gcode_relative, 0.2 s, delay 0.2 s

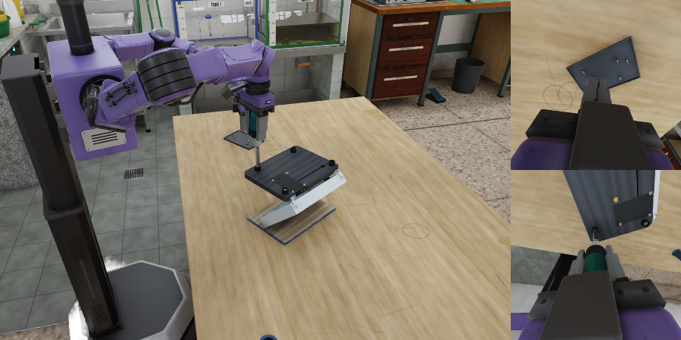R 435 -299 297, -4 -1 -100, 18 -98 0, 35. L 591 151 70, 0 0 -100, 22 97 0, 6. Base. Camera 7 -1210 827, 35 76 -55, 90 -43 -1

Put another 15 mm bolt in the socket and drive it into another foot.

T1 G91 G1 X0.0 Y0.0 Z0.0 A0.0 B0.0 C0.0 S0.6
T2 G91 G1 X0.0 Y0.0 Z0.0 A0.0 B0.0 C0.0 S8.1
